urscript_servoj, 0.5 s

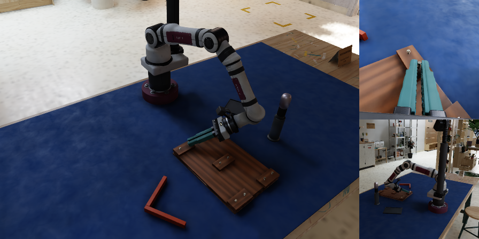R joints -12 70 72 -75 107 -60, 371 -87 41, -43 -76 -49, -87 50 -1, 6. Camera 923 -510 741, -63 42 -65, 55 83 1
servoj([-0.2013, 1.2236, 1.2635, -1.3058, 1.8624, -1.0501])
rq_move(236)

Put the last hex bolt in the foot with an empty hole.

servoj([-0.1995, 1.2184, 1.2734, -1.2924, 1.8402, -1.0350])
rq_move(188)
